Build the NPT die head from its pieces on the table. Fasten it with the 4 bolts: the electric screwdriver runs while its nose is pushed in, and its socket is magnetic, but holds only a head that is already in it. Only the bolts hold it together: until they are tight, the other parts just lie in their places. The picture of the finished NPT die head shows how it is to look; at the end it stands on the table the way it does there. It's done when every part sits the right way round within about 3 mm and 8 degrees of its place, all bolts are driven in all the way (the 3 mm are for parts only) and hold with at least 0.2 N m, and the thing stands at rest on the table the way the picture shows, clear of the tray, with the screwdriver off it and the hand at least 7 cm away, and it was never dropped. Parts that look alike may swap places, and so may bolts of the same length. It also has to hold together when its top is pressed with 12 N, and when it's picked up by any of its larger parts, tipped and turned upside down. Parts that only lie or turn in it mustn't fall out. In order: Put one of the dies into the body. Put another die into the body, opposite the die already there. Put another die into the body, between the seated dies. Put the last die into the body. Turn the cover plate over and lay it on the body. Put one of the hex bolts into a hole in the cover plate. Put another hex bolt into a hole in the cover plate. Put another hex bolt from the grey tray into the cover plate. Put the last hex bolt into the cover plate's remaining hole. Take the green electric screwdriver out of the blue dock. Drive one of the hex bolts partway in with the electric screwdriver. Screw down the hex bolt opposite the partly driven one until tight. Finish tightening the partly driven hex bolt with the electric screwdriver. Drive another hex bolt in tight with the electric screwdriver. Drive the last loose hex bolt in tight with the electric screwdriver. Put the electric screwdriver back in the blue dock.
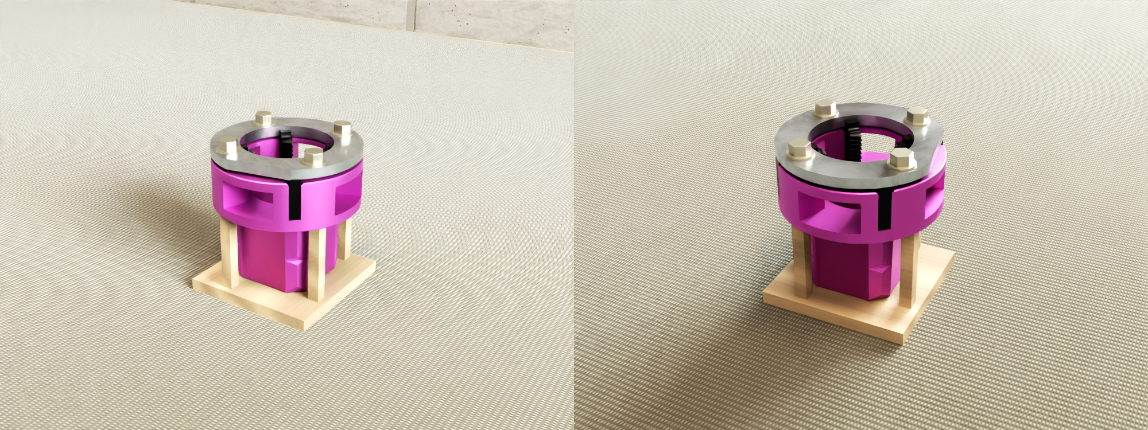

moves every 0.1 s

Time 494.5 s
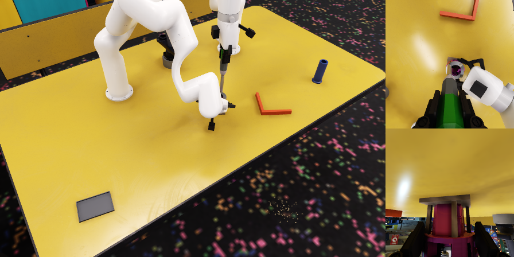C546 R524713497517560578402500521072e458603504 L528662505500600498520498402028e544583611

L500510502501500499500
hold
hold
hold
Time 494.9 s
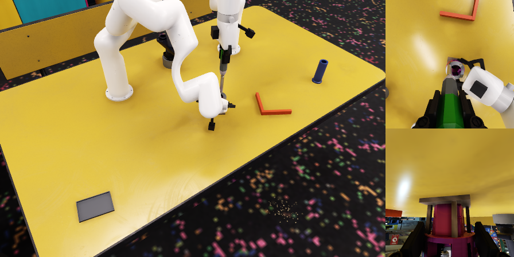C546 R524713497517560578402500521072e458603504 L528662505501600498520498402028e544584611

hold
hold
hold
L501509502
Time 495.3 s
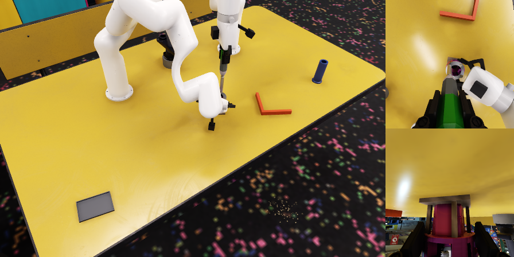C546 R524713497517560578402500521072e458603504 L528662505501600498520498402028e544584611

hold
L501509502
hold
L501509502
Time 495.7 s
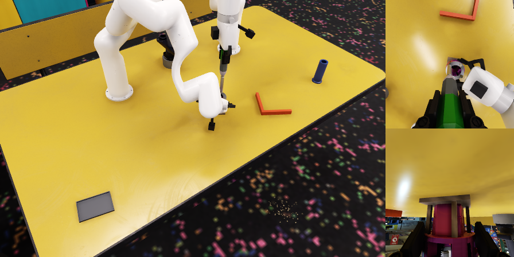C546 R524713497517560578402500521072e458603504 L528663505501600498520498402028e544584611

L501510502
hold
hold
hold
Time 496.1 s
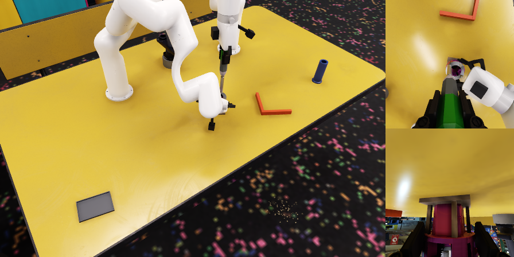C546 R524713497517560578402500521072e458603504 L528663505501600498520498402028e544584610

hold
hold
hold
hold
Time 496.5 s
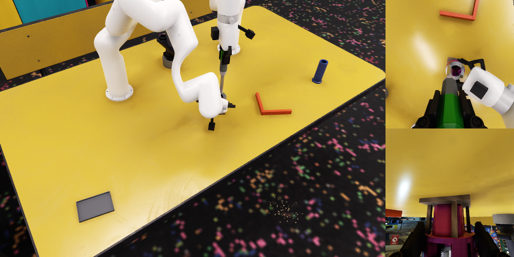C546 R524713497517560578402500521072e458603504 L528663505501600498520498402028e544584610

L501509503
hold
hold
hold
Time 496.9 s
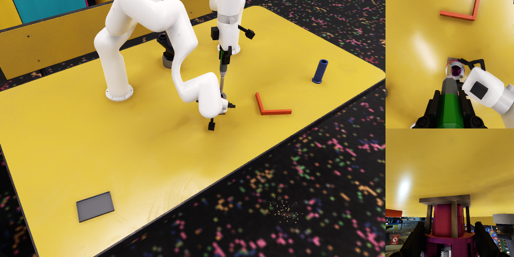C546 R524713497517560578402500522072e458603504 L528663505501600498521498402028e544584611

hold
hold
hold
hold
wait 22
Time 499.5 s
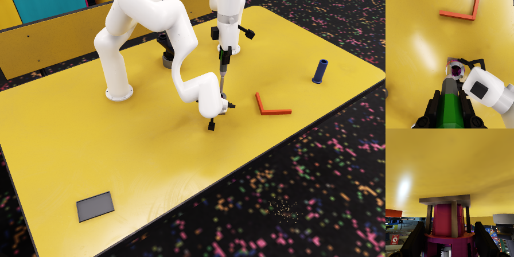C546 R524713497517560578402500521072e458603504 L528663505501600498520498402028e544583611

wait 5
L501507502
L501504501
L500498500
L500492499
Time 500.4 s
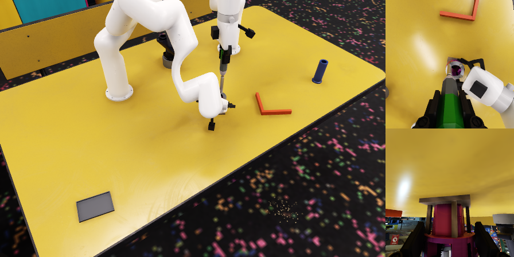C546 R524713497517560578402500521072e458603504 L528662505501600499520499402028e544584610

L499488496
L495485489
L490488483
L487492480
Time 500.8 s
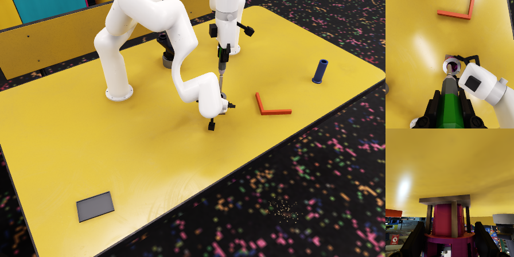C546 R524713497517560578402500521072e458603504 L525658500501600500521499402028e544584607

L487492480
L492497486
L496502494
L500502498
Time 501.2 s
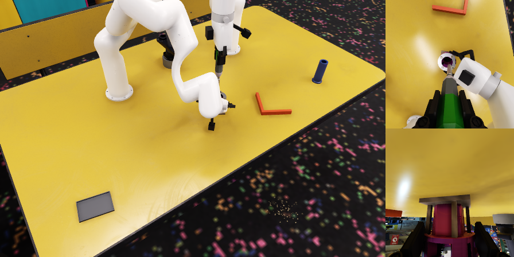C546 R524713497517560578402500521072e458603504 L523657495501600499520499402028e543586600

hold
hold
hold
L500499500
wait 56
L499499498
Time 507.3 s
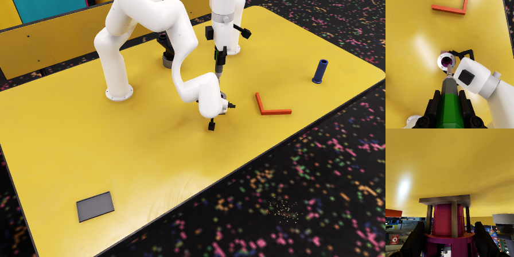C546 R524713497517560578402500521072e458603504 L523657495501600499520499402028e543586601

L497499495
L496500492
L495501491
L497502493
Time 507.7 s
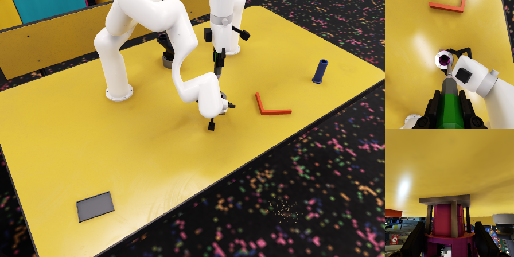C546 R524713497517560578402500521072e458603504 L521658492501600499520499402028e543587598

L498502496
hold
hold
hold
L500500500
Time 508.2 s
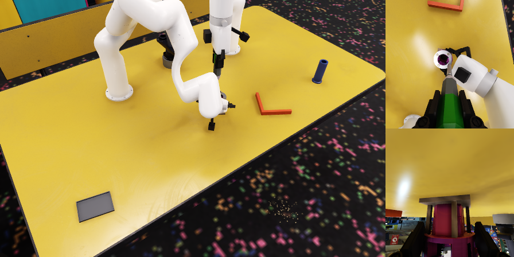C546 R524713497517560578402500521072e458603504 L521658492501600499520499402028e543587597

hold
hold
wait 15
L500500501
L499501501
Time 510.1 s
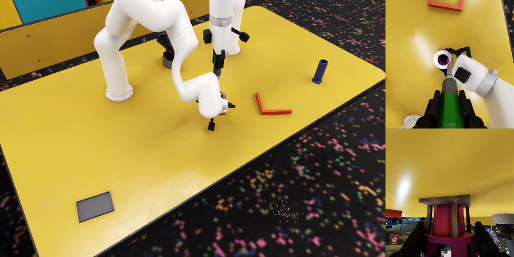C546 R524713497517560578402500521072e458603504 L521659492501600499520499402028e543587597

L499502500
hold
L500502500
L500501500
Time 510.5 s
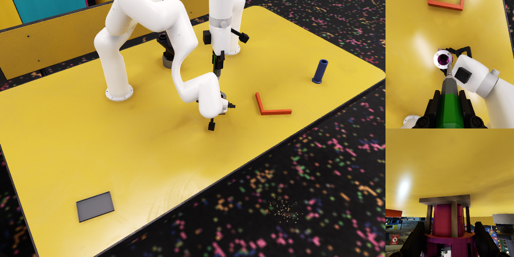C546 R524713497517560578402500521072e458603504 L520659492501600499520499402028e543587596

L500502500
L500501500
hold
hold
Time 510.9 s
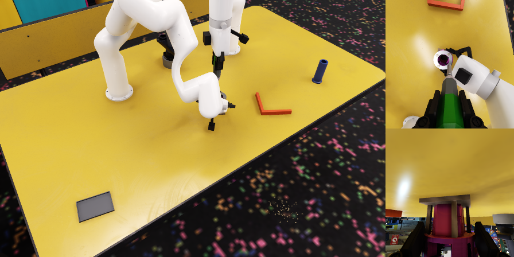C546 R524713497517560578402500521072e458603504 L521660492502600499520499402028e543587596

hold
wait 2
L500501500
L500504500
L500506501
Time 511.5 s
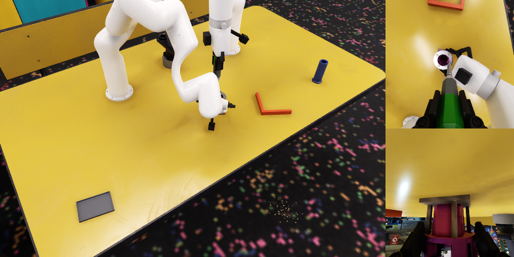C546 R524713497517560578402500521072e458603504 L521661492502600499520499402028e543587596

L501508501
L501509502
L501508502
hold
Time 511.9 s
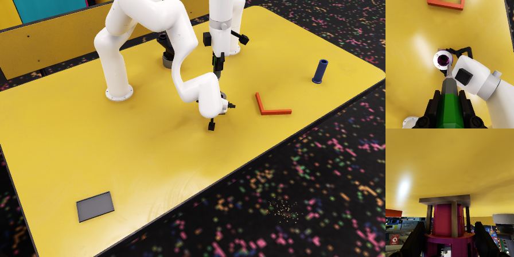C546 R524713497517560578402500521072e458603504 L521661492501600499520499402028e543587597

L501508502
L501508502
L501509502
hold
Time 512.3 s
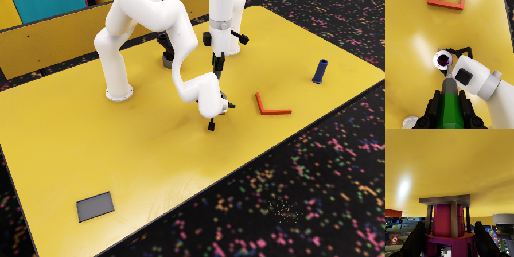C546 R524713497517560578402500521072e458603504 L521662492501600499520498402028e543587597

L500509502
L500509502
L500510502
hold
